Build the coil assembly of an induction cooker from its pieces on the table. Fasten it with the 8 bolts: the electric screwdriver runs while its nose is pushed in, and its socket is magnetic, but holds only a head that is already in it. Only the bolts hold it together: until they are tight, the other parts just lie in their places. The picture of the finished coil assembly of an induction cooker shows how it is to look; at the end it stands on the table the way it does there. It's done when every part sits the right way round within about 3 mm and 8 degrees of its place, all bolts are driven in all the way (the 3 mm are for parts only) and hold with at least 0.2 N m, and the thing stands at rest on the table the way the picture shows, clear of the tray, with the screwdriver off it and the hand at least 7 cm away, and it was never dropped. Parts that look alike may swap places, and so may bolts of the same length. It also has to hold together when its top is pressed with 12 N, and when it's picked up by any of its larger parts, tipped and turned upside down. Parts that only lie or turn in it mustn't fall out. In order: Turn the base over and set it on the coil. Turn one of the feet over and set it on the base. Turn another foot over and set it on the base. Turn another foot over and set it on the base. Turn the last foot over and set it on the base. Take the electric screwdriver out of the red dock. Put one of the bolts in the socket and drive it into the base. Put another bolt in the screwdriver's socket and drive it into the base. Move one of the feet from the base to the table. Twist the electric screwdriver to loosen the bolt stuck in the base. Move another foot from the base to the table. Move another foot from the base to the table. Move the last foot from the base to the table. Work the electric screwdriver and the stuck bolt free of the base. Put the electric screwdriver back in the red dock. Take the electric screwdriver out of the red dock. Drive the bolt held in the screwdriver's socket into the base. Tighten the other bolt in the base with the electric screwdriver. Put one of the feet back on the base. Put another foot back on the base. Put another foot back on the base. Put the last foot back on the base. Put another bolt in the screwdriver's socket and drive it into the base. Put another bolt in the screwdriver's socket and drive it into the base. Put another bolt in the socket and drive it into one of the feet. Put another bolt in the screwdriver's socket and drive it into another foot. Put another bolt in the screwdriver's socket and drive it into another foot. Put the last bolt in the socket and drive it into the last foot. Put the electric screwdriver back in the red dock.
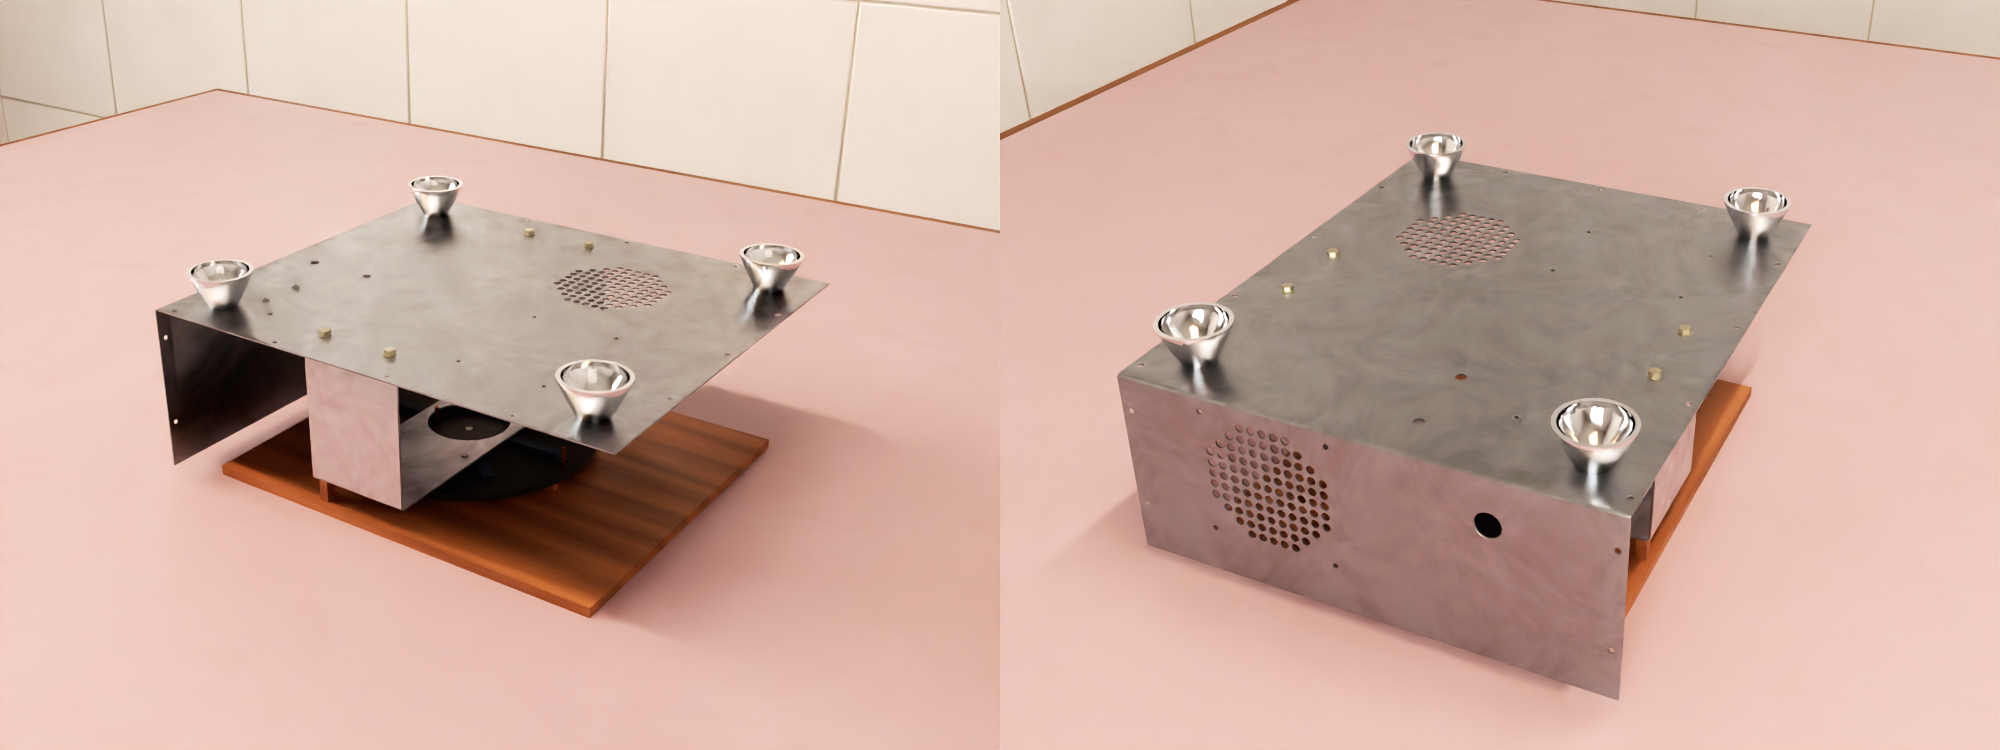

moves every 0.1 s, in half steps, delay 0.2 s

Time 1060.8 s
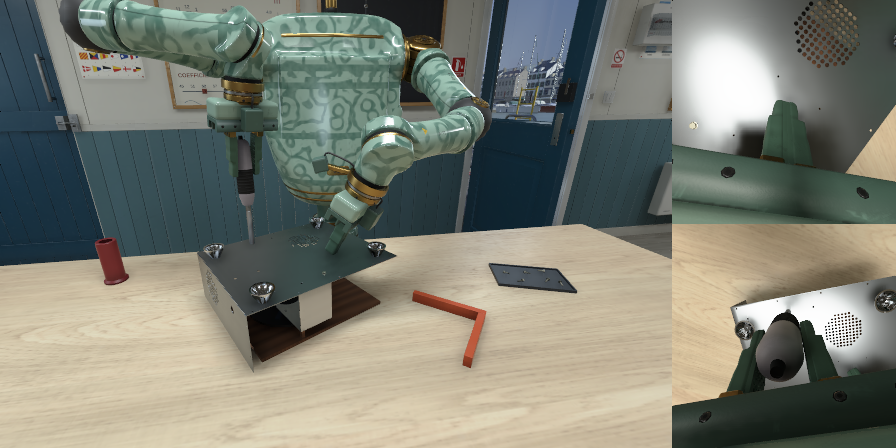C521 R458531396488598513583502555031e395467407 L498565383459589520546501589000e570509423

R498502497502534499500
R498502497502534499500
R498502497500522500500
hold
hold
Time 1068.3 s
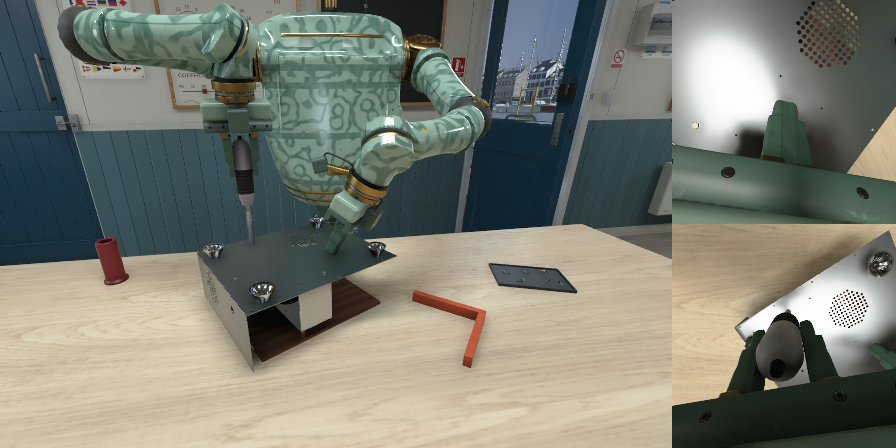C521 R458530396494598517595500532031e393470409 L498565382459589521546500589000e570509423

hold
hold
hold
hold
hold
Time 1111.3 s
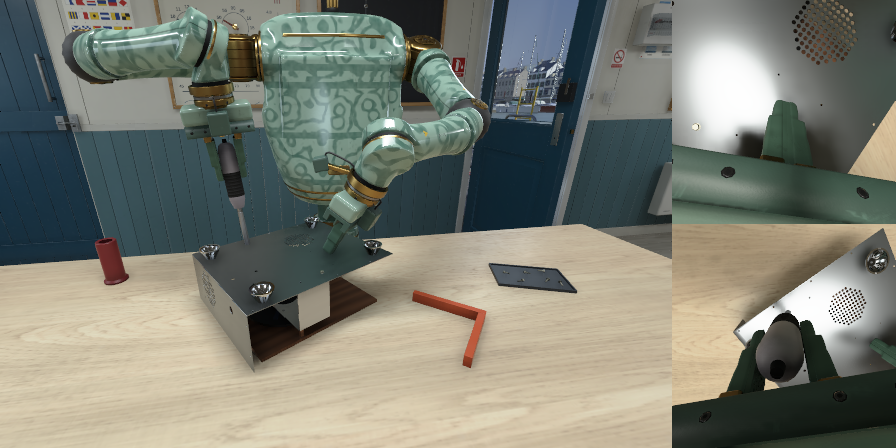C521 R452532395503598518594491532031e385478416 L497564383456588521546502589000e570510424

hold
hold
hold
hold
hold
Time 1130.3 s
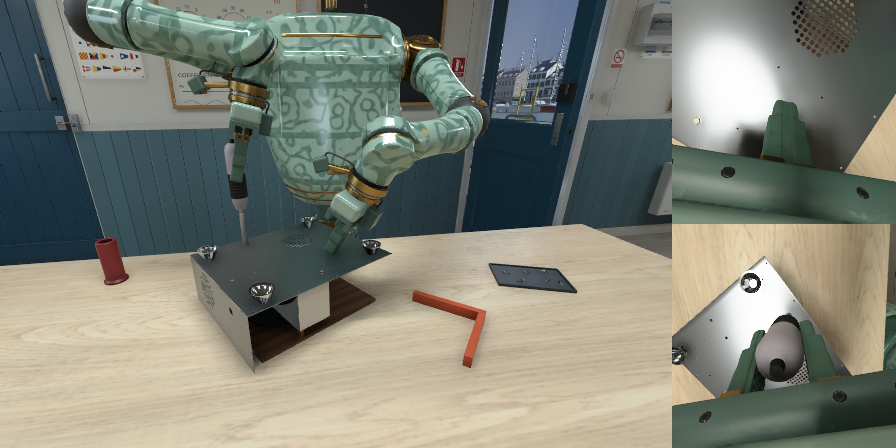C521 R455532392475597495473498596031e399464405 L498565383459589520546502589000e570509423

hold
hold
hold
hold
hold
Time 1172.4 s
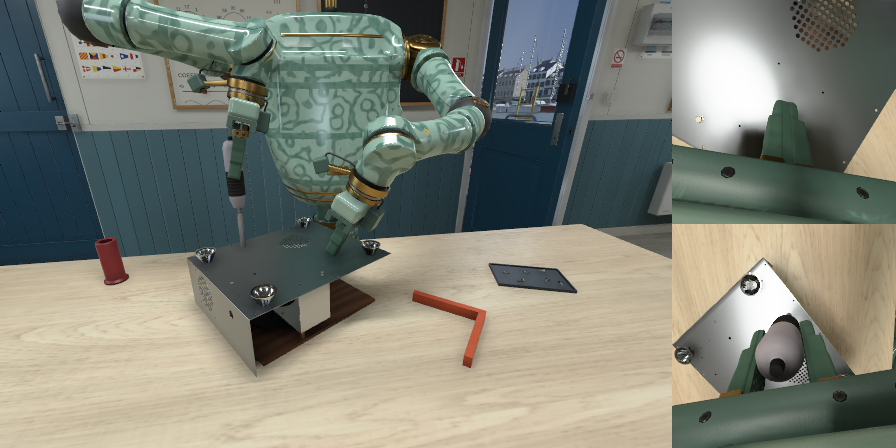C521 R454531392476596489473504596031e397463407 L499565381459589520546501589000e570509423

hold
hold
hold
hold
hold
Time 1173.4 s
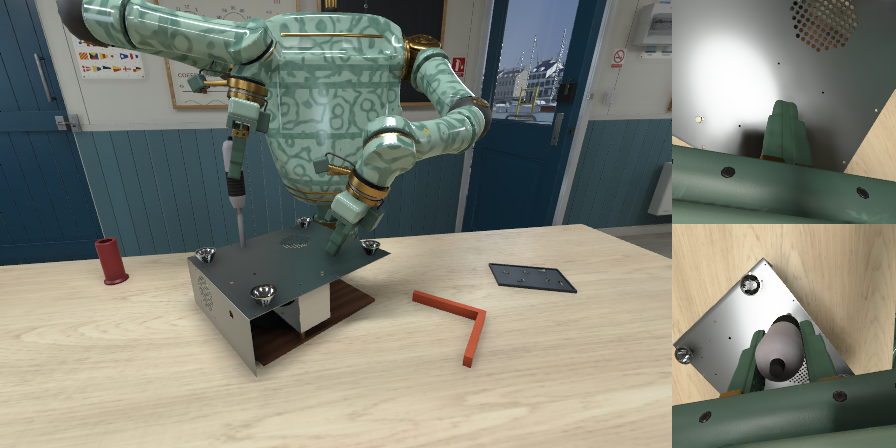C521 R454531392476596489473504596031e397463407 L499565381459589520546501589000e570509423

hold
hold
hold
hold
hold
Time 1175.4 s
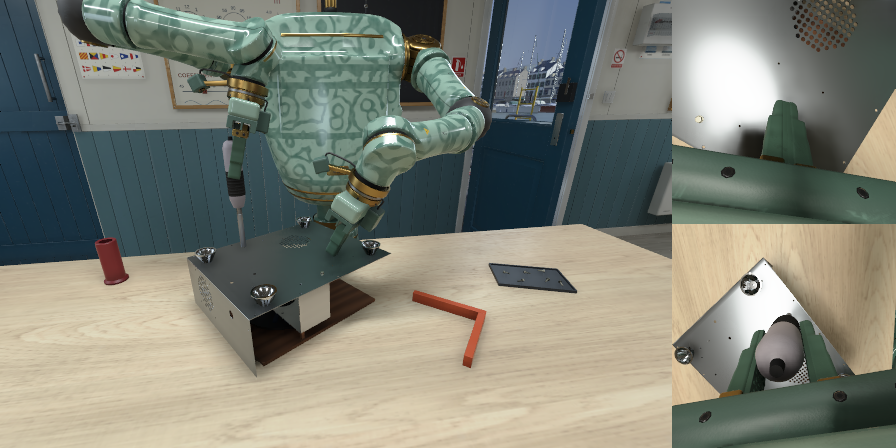C521 R454531392476596489473504596031e397463407 L499565381459589520546501589000e570509423

hold
hold
hold
hold
hold
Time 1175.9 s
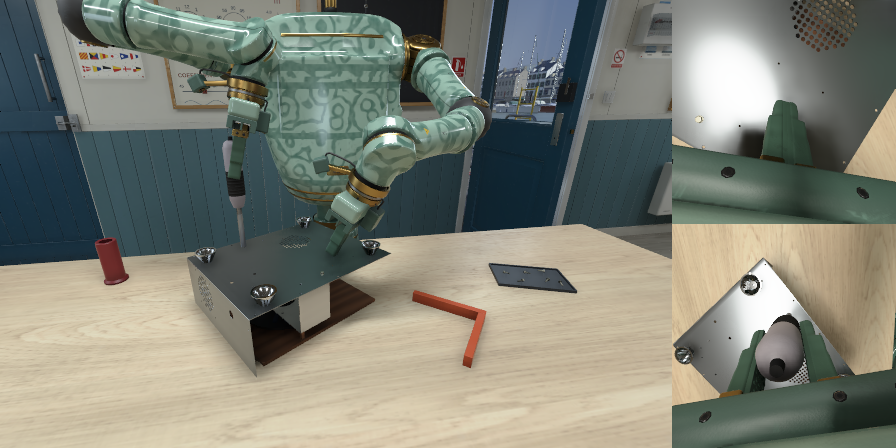C521 R454531392476596489473504596031e397463407 L499565381459589520546501589000e570509423

hold
hold
hold
hold
hold
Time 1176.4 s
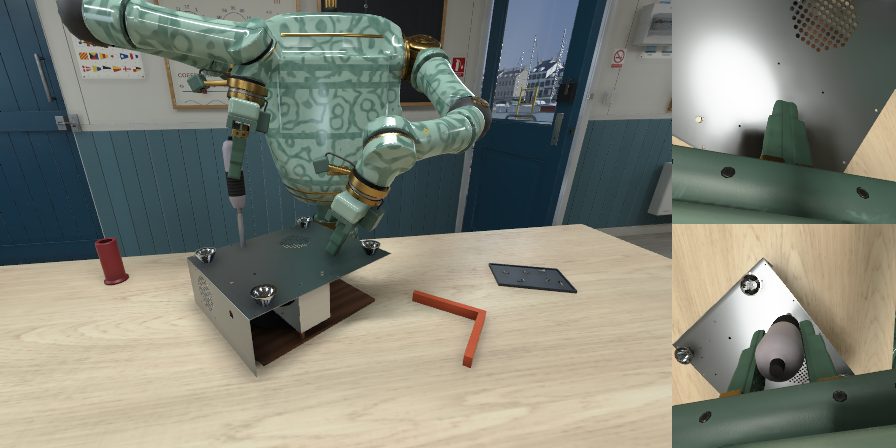C521 R454531392476596489473504596031e397463407 L499565381459589520546501589000e570509423

hold
hold
hold
hold
hold
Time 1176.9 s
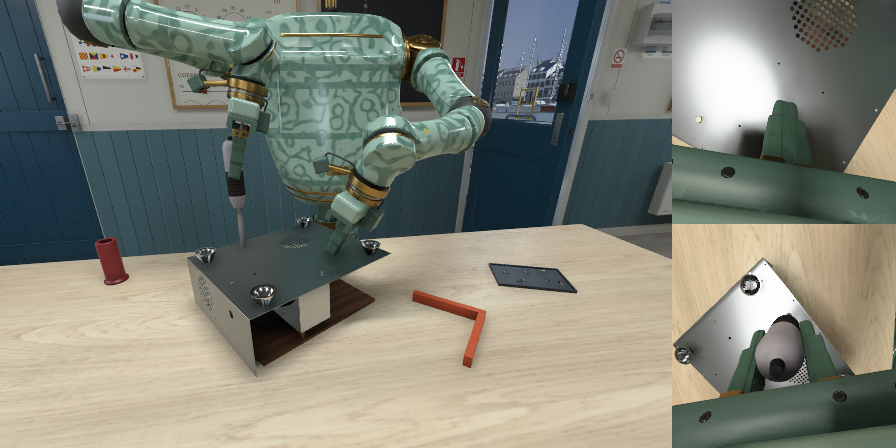C521 R454531392476596489473504596031e397463407 L499565381459589520546501589000e570509423

hold
hold
hold
L497496502
L497486502
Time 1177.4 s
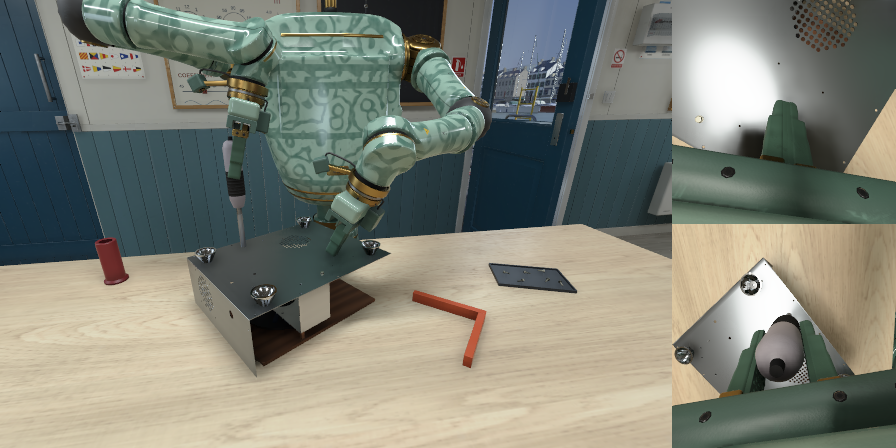C521 R454531392476596489473504596031e397463407 L499565381459589520546501589000e570509423

L496476498500498500500
L497470495501496502500
L488476488501490502500
L479486480499480503500
L467492473500472504500
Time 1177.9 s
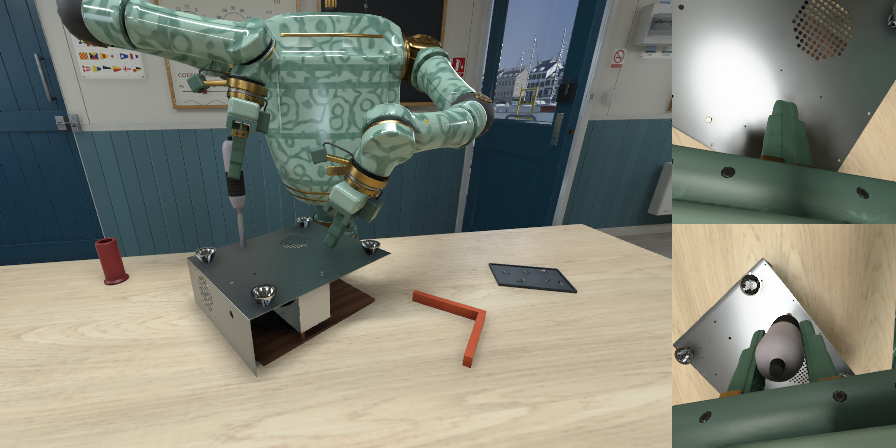C521 R454531392476596489473504596031e397463407 L496559379457589518540501592000e570506422

L463496469501470506500
L459496466501468509500
L459496466501466509500
L462496467501466509500
L463498466501468509500
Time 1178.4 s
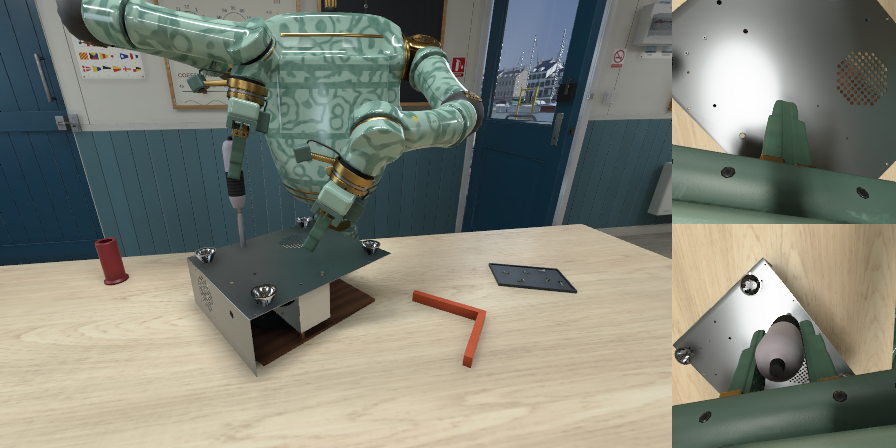C521 R454531392476597489473504596031e397463407 L486558370448585505511501599000e564506421

L473508470502472508500
L479518477501480506500
L488524488499490503500
L495524499498496501500
L499516503
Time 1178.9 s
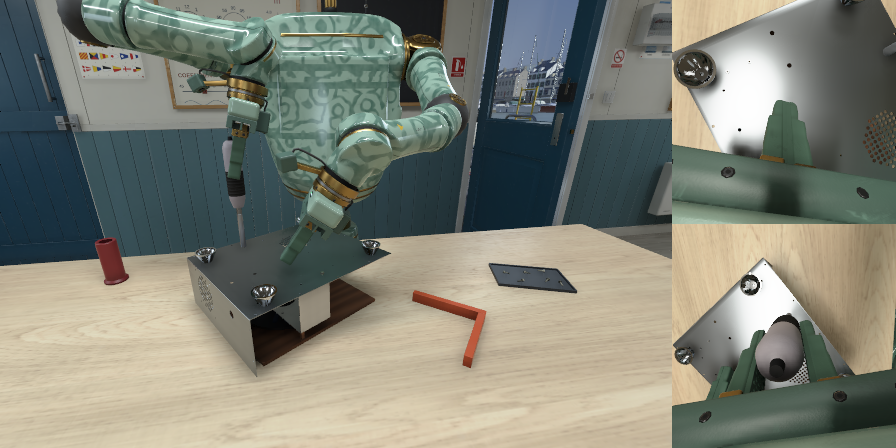C521 R454531392476597489473504596031e397463407 L480562364444583496493500600000e557508422

L499506503
hold
hold
hold
hold
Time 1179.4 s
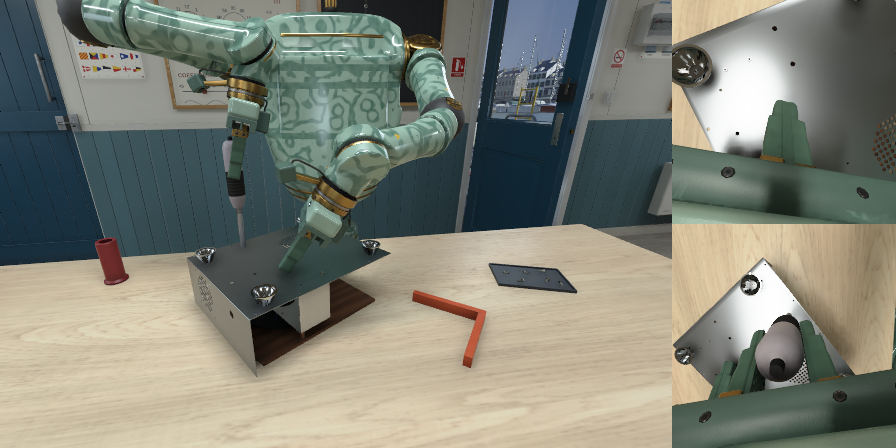C521 R454531392476597489473504596031e397463407 L479564364443582496492500600000e556509422

hold
hold
hold
hold
Le503488493
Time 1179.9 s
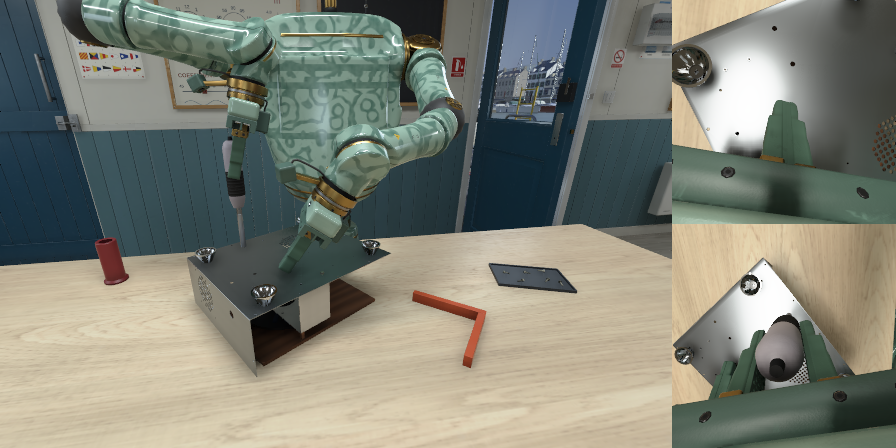C521 R454531392476597489473504596031e397463407 L480564364443582496492500600000e556509422

Le509474488
Le510468485
Le507468484
Le505466485
Le503468486
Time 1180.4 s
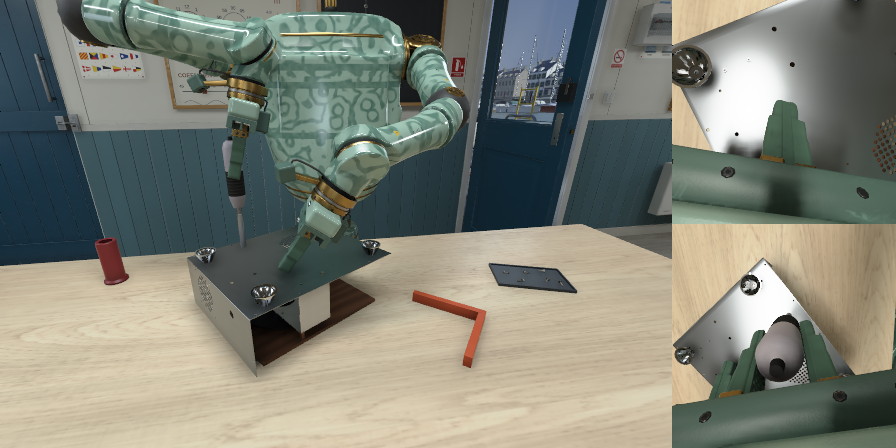C521 R454531392476597489473504596031e397463407 L479564364444582495492500600000e558503419

hold
hold
hold
hold
hold
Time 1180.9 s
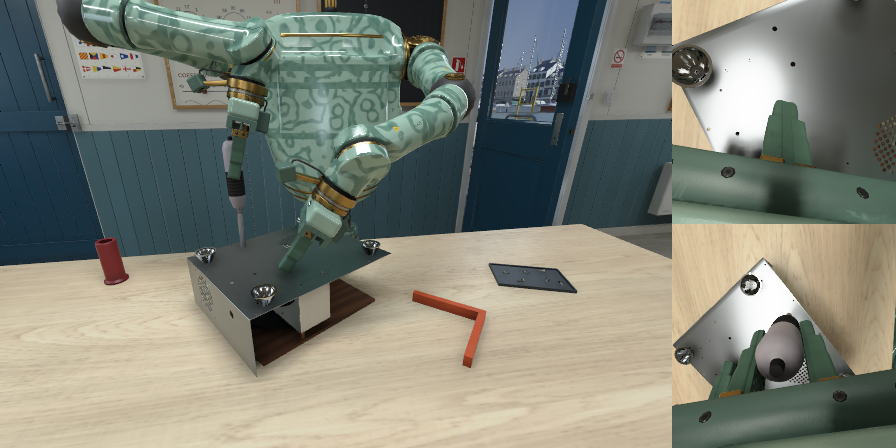C521 R454531392476597489473504596031e397463407 L480564364443582496492500600000e558499417

hold
hold
hold
L503504501
L504510502
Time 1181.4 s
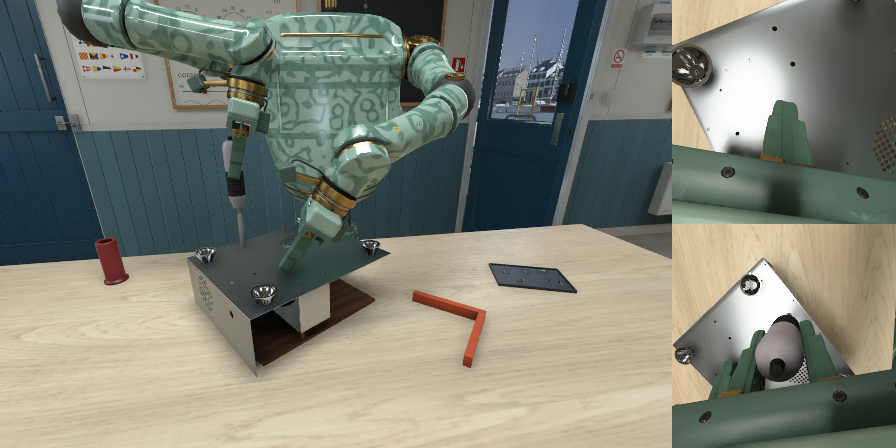C521 R454531392476596489473504596031e397463407 L480564364443582496493500600000e558499418

L504514502
L502520503502500499500
L502526503
L502530503
L502532503
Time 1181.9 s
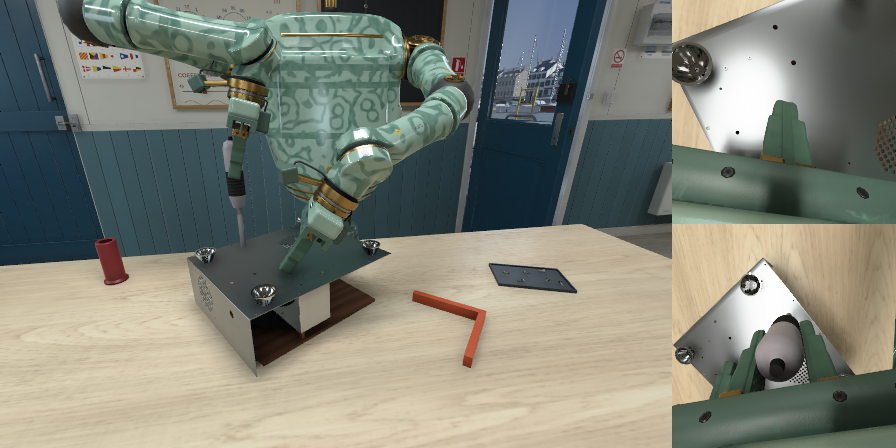C521 R454531392476596488473505596031e397463407 L480564364442582495492500600000e558500418

hold
hold
hold
L502530503
hold
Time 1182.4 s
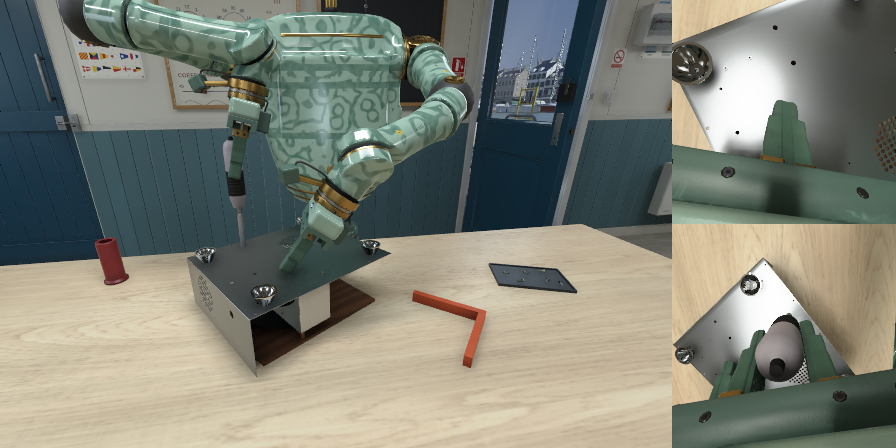C521 R454531392476596488473505596031e397463407 L480564364442581495492500600000e558500418

L502528503
hold
hold
hold
hold
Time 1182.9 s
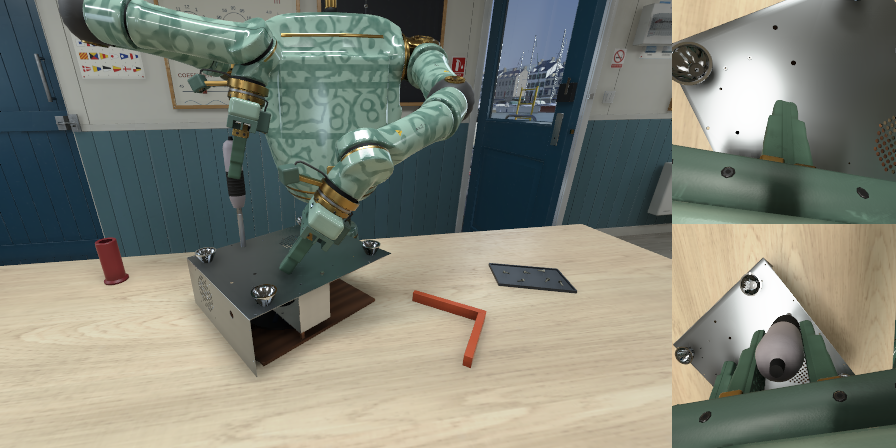C521 R454531392476596488473505596031e397463407 L480564364442581495492500600000e558500418

hold
hold
hold
hold
hold
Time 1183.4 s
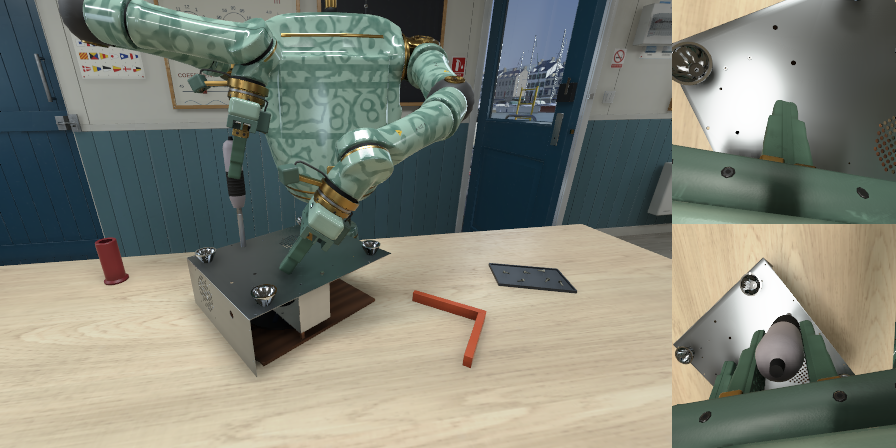C521 R454531392476596488473505596031e397463407 L480564364442581495492500600000e558500418

hold
hold
hold
hold
hold
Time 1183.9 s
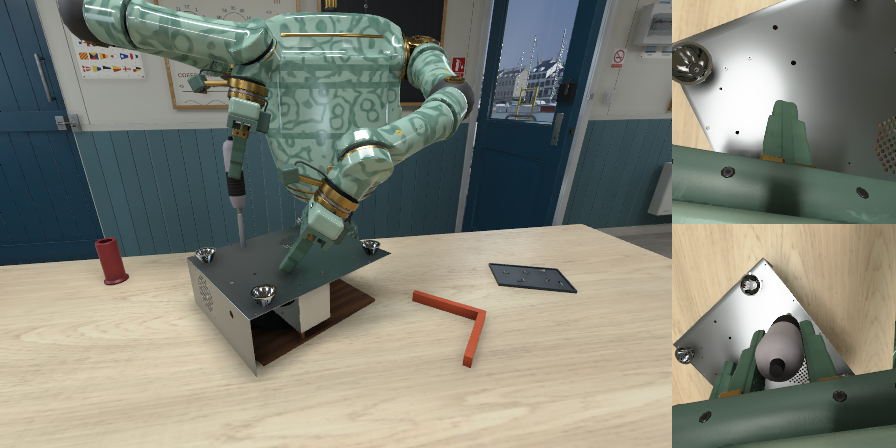C521 R454531392476596488473505596031e397463407 L480564364442581495492500600000e558500418

hold
hold
hold
Le478572534
hold
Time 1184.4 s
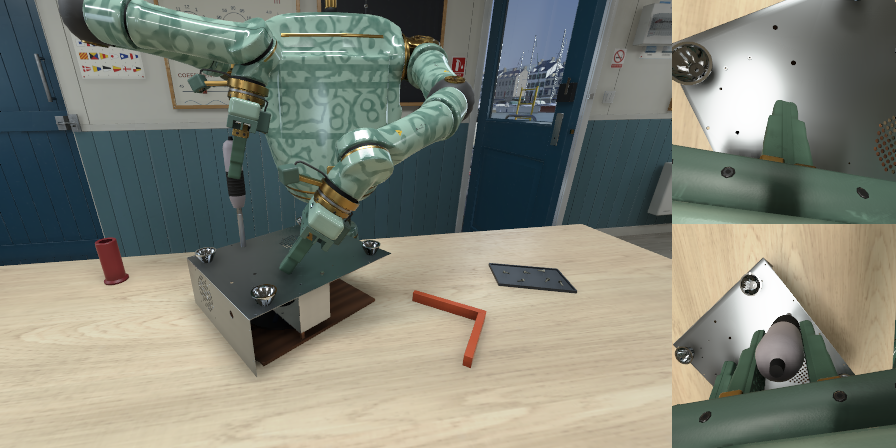C521 R454531392476596488473505596031e397463407 L480564364442582496493500600000e558500418

hold
hold
hold
L502530503
hold
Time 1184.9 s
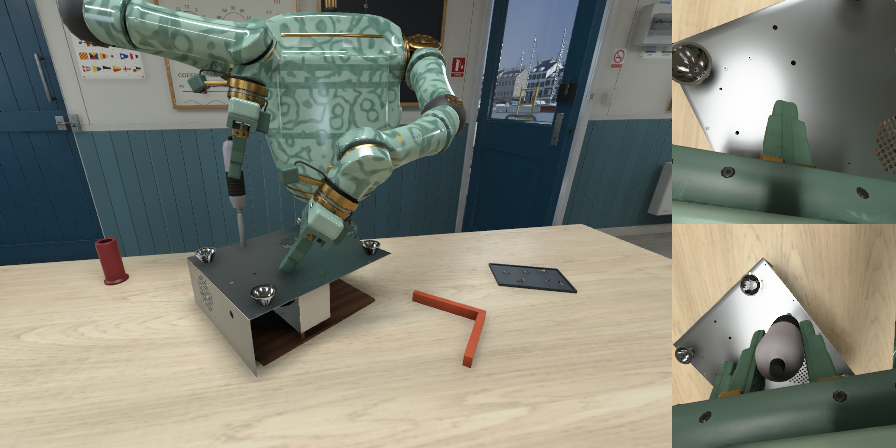C521 R454531392476596488473505596031e397463407 L480564364442581495492500600000e557508422

hold
hold
hold
hold
hold
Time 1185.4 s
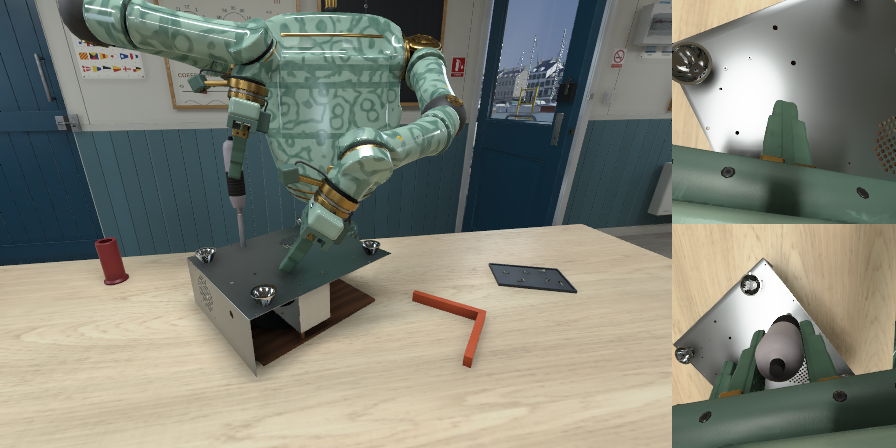C521 R454531392476596488473505596031e397463407 L480564364442581495492500600000e557508422

hold
hold
hold
hold
hold
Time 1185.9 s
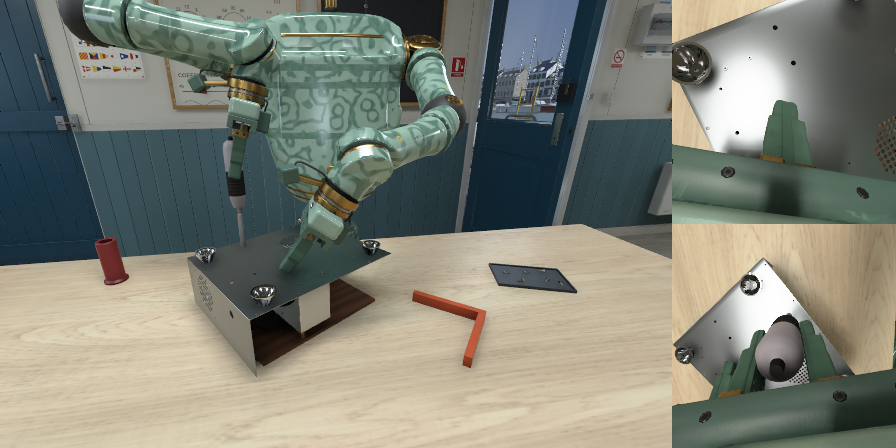C521 R454531392476596488473505596031e397463407 L480564364442581496492500600000e557508422

hold
hold
hold
hold
hold
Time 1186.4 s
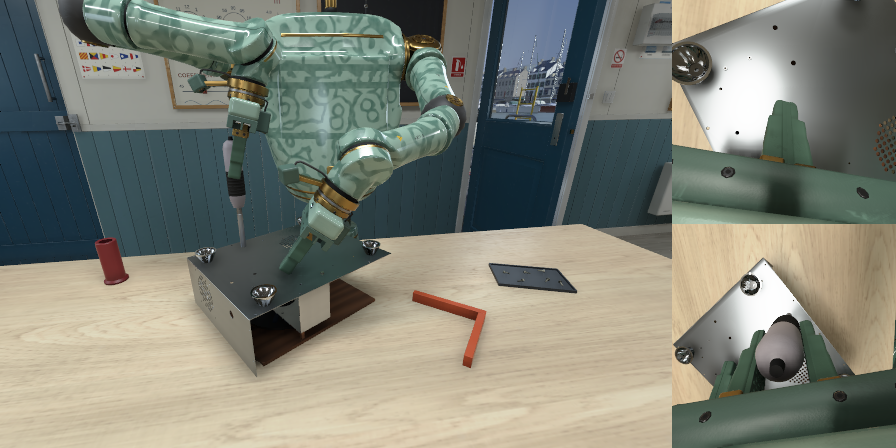C521 R454531392476596488473505596031e397463407 L480564364442581496492500600000e557508422

hold
hold
hold
R500496500
R498496501499500498500
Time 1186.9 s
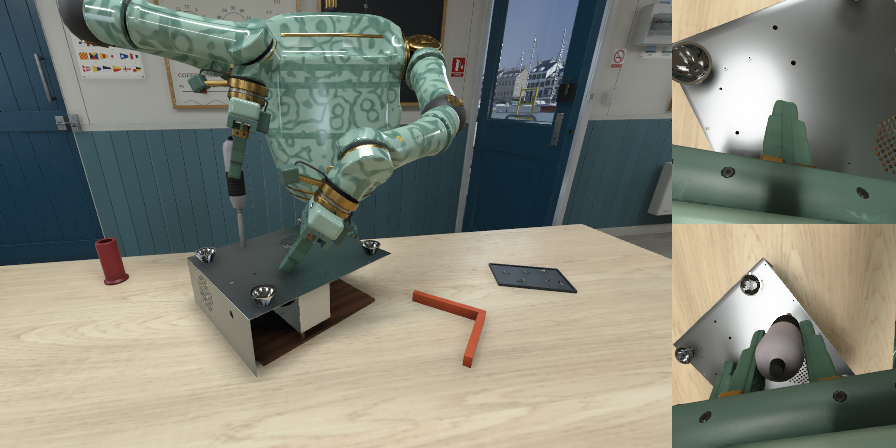C521 R454531392476596488473505596031e397463407 L480564364442581495492500600000e557508422

R497496502
R497494502499500498500
R497494502497500499500
R498494501496500498500
hold
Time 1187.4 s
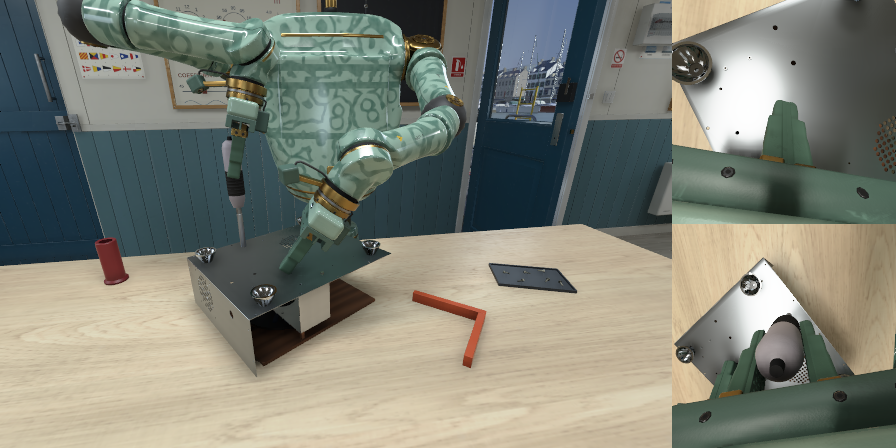C521 R454531393477597487473507596031e396463408 L480564364442581496492500600000e557508422

hold
hold
hold
hold
hold
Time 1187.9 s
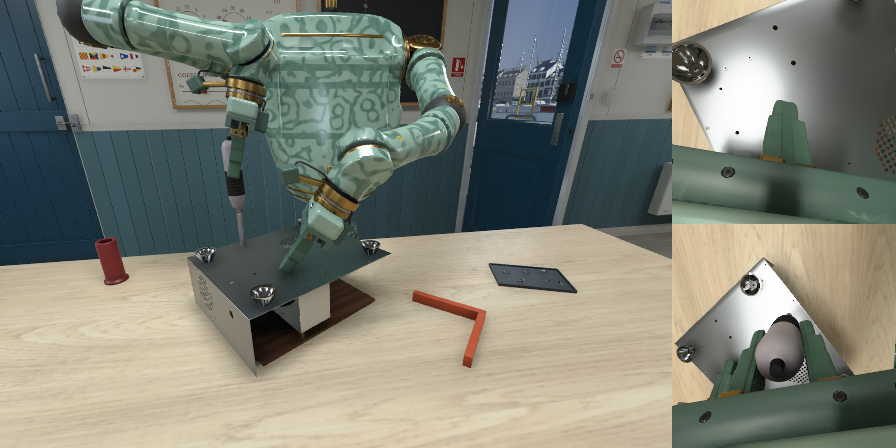C521 R454531393478597487473507596031e395464408 L480564364442581496492500600000e557508422

hold
hold
hold
hold
hold
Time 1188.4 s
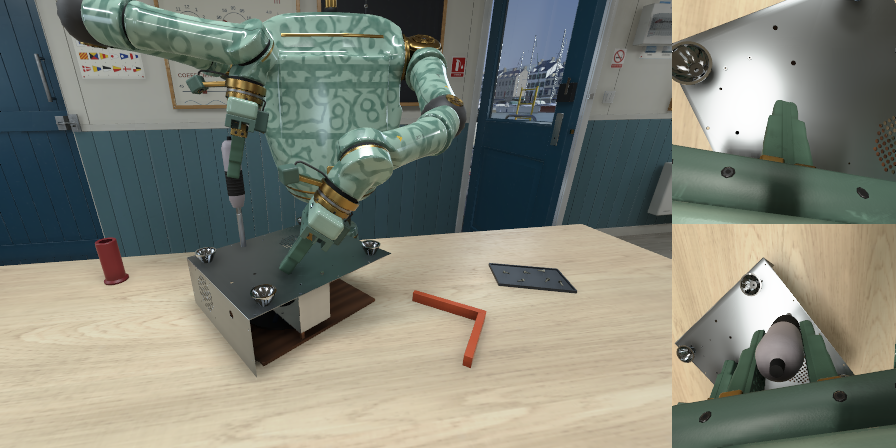C521 R454531393478597487473507596031e395464408 L480564364442581496492500600000e557508422

hold
R499492498
R497492499
R497490499496500498500
R497490502
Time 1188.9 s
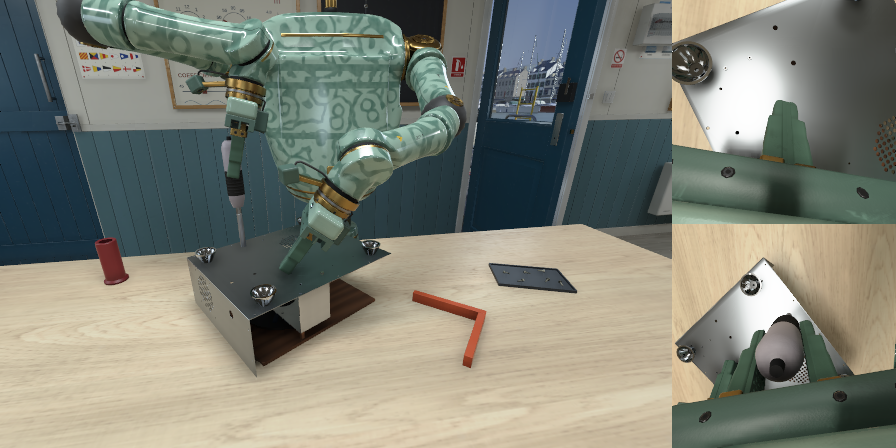C521 R453531393478597487473507596031e395464408 L480564364442581496492500600000e557508422

R497490502496500498500
R497488502495500496500
hold
R498488501
hold
